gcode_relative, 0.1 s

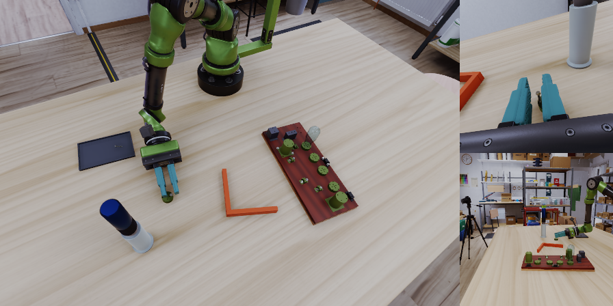R 346 -345 39, 95 -20 -25, -21 -98 0, 19. Camera 622 -380 588, -45 34 -83, 52 85 7

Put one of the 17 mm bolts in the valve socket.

G91 G1 X0.0 Y0.0 Z1.0 A0.0 B0.0 C0.0 S24.0
